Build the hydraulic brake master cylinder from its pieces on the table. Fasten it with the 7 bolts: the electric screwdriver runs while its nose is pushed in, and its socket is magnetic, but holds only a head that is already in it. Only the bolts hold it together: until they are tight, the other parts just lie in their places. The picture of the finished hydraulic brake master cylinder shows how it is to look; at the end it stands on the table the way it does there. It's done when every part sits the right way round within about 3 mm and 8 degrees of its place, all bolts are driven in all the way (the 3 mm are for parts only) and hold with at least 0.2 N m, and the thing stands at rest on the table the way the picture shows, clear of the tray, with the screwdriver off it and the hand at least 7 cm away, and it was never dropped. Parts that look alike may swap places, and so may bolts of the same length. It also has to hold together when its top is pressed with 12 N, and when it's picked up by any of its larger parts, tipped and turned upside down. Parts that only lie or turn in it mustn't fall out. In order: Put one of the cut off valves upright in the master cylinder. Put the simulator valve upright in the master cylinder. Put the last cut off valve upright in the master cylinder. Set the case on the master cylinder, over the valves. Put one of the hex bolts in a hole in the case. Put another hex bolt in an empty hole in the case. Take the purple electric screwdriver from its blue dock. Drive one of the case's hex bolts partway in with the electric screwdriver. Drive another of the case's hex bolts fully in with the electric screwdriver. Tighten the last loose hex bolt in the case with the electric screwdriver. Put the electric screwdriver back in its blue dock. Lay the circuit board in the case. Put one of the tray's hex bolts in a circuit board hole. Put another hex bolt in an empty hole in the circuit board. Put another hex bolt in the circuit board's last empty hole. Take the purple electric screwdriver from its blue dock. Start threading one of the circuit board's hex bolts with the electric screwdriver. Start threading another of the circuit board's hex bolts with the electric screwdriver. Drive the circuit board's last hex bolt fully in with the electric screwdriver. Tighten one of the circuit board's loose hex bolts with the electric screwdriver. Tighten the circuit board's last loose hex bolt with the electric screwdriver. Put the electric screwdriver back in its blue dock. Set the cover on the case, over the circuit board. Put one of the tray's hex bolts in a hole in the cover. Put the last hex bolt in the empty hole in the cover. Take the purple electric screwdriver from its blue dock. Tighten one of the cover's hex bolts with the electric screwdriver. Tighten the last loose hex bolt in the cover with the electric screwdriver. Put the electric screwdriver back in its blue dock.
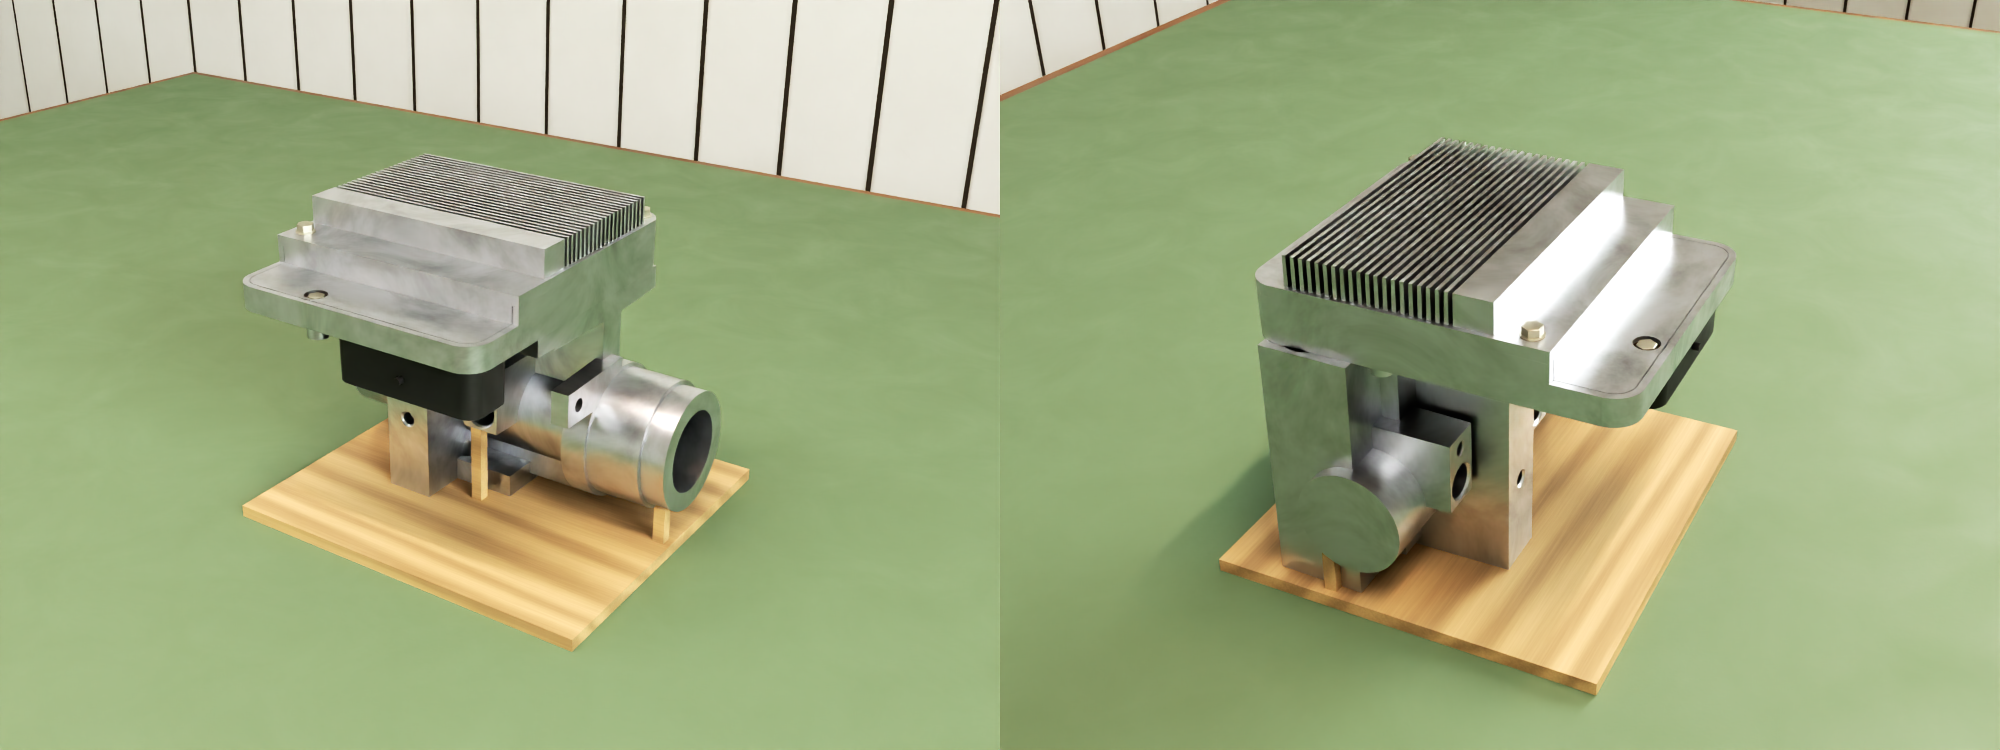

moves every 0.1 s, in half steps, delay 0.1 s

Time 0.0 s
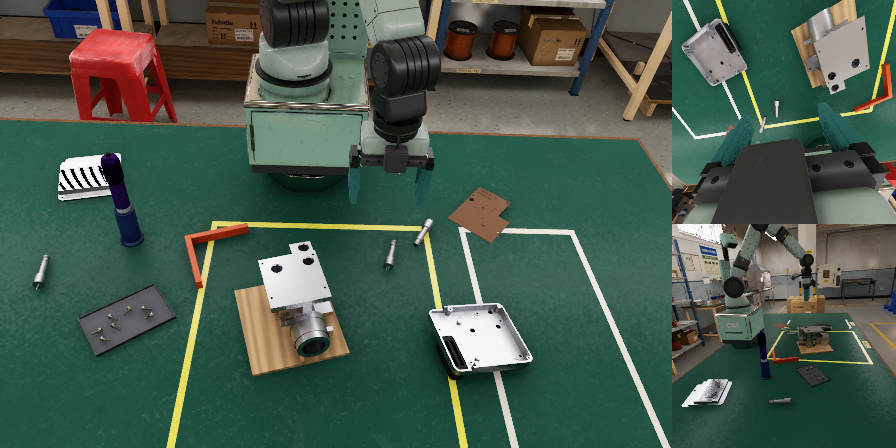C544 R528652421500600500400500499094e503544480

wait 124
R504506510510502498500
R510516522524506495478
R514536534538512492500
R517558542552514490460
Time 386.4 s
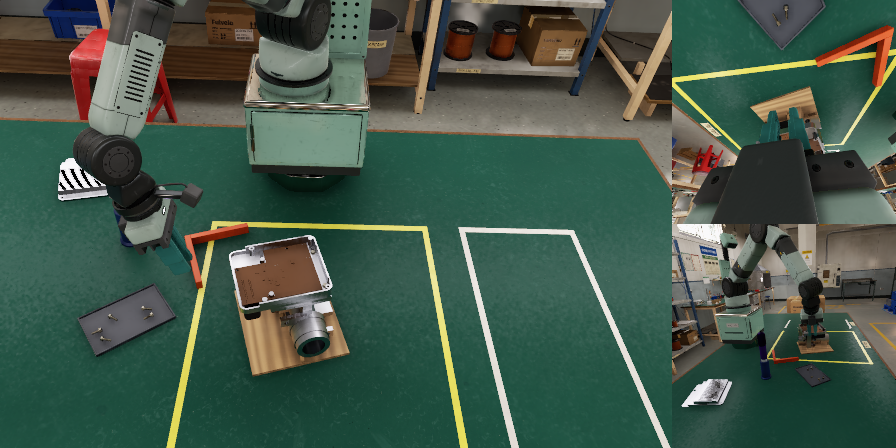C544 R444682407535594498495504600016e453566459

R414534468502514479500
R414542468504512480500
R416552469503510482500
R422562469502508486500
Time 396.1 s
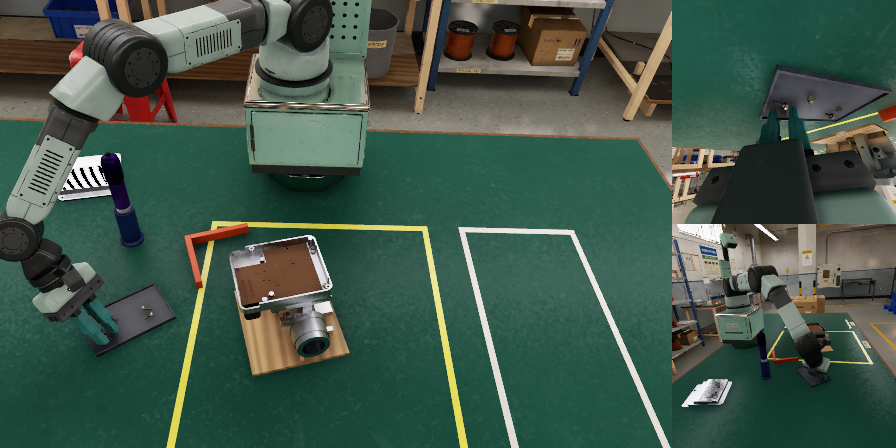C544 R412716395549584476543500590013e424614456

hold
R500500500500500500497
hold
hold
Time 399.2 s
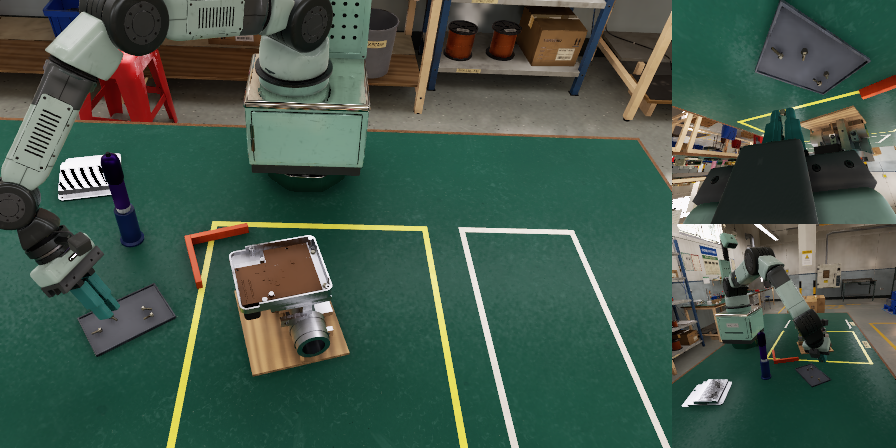C544 R417696395550583477526511596008e426597458

R540458502467446510500
R538466499467446510500
R538470499468446508500
R539474499468446508500
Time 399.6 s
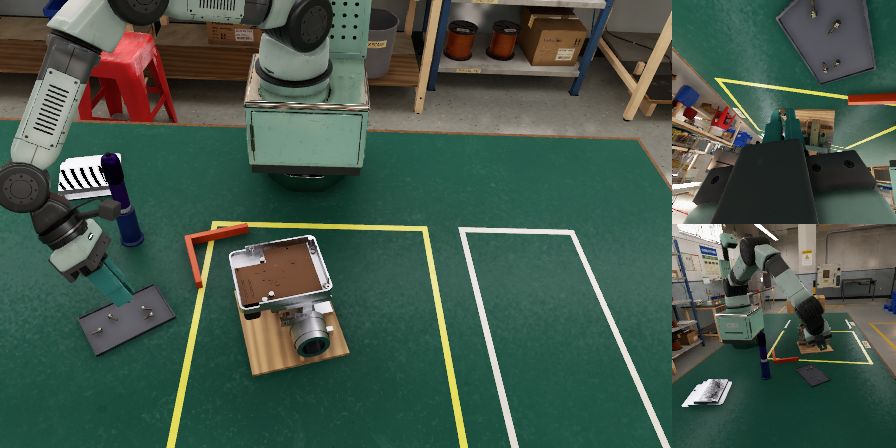C544 R426687395553582478485535592008e427588462

R539478501466448509500
R539480501466448509500
R537480500466448509500
R539480499465448507500
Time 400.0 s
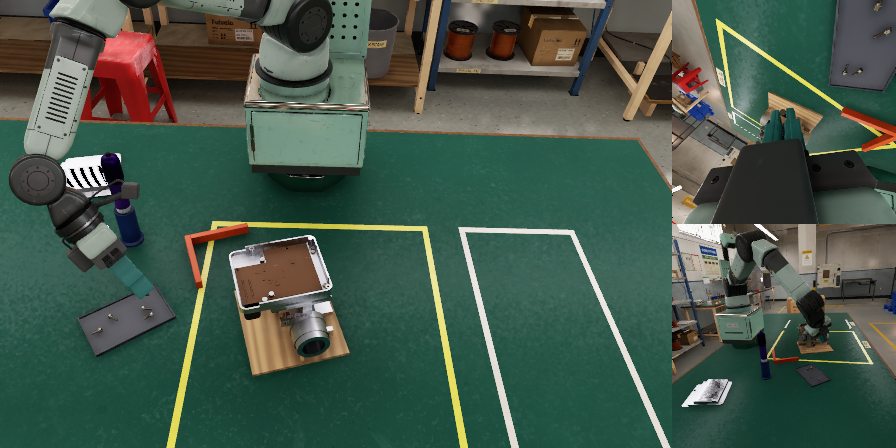C544 R435683395556580479449554567008e427584465

R541482500465448507500
R541482500464448509500
R539484499462450508500
R540486498462450508500
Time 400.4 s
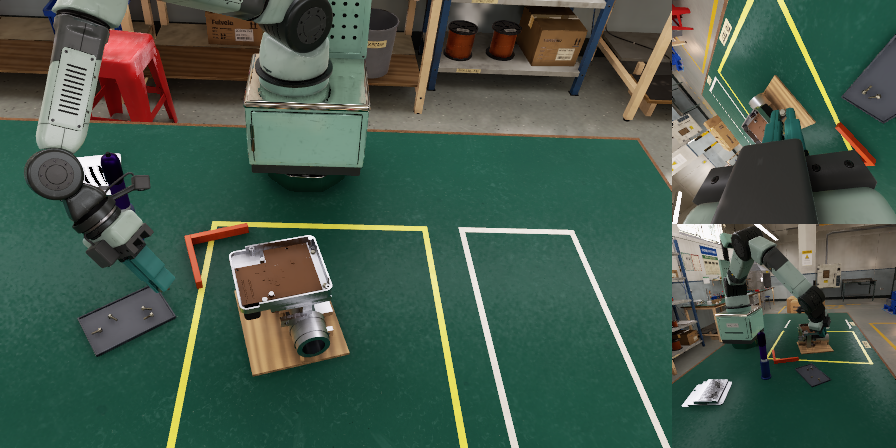C544 R443679395559578480427563527008e426582467

R539488499462448508500
R541486500462450508500
R540488502460450507500
R539490501460452507500
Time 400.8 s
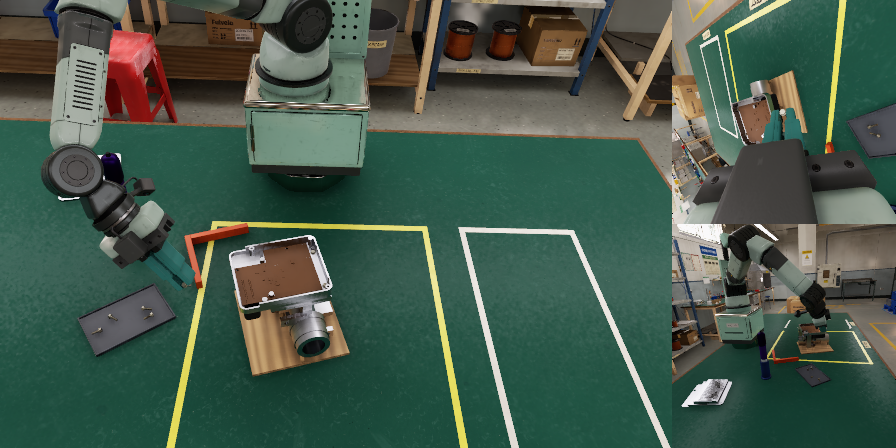C544 R452676395562576481422559479008e424581470

R539492501460452507500
R539492501460452507500
R542494498458450506500
R542494498460454507500
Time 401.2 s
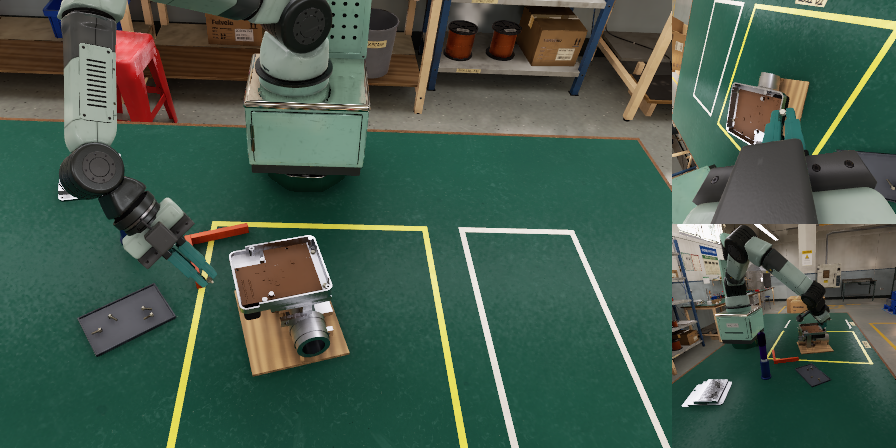C544 R461674395565573482435542436008e421583472

R546496498458454506500
R551498498458454506500
R555506499461458505500
R556514500465462505500
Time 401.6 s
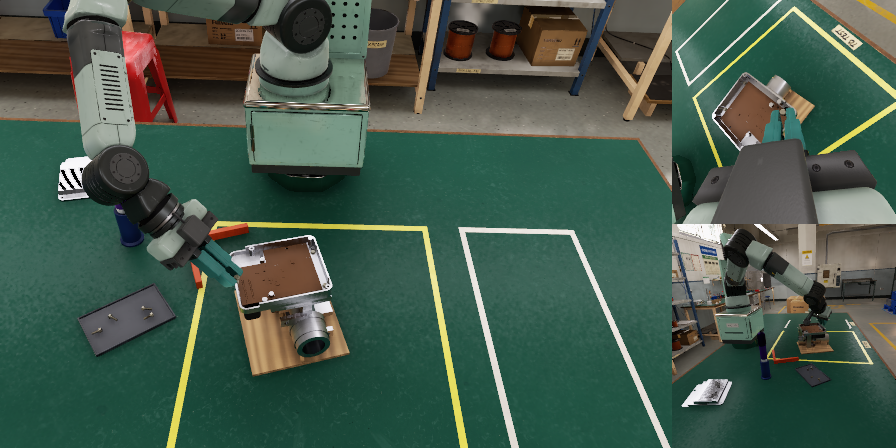C544 R471674395568571482462514409008e419586472

R546522500477476503500
R530528500
R513528499
R504522500500500500500
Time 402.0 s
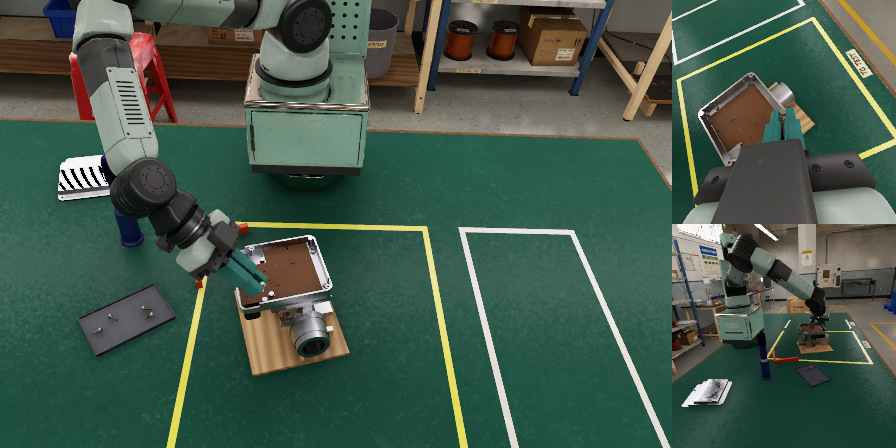C544 R480679395569570483475501403008e418592470

R500514500
hold
hold
hold
